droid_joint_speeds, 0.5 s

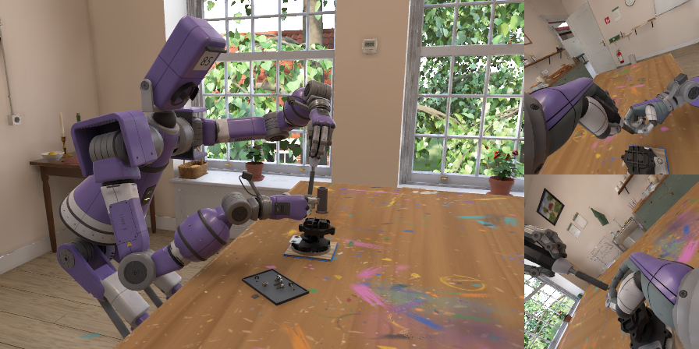R joints 47 12 -21 120 31 -42 78, 552 30 928, 26 96 -10, 97 -26 1, 0, tips 17 41 106, 19 52 107, 7 45 63, -10 43 57. L joints 123 42 -63 91 108 -69 -8, 557 57 1049, -5 -28 -96, -49 84 -22, 22, tips 15 -27 124, 24 -62 125, 7 -64 126, -10 -44 56. Torso joints 310. Base. Camera 816 -1068 1256, -34 91 -22, 94 34 -1

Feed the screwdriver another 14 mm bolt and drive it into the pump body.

[-0.03, 0.03, 0.00, -0.02, 0.03, 0.05, -0.02, 1.00, 0.002, 0.006, -0.003, 0.002, -0.008, -0.003, 0.000, 0.001, -0.003, 0.000, 0.002, -0.002, 0.00, 0.00, 0.00, 0.00, 0.00, 0.00, 0.00, 0.93, 0.000, 0.000, 0.000, 0.000, 0.000, 0.000, 0.000, 0.000, 0.000, 0.000, 0.000, 0.000, 0.000, 0.000, 0.000, 0.000]
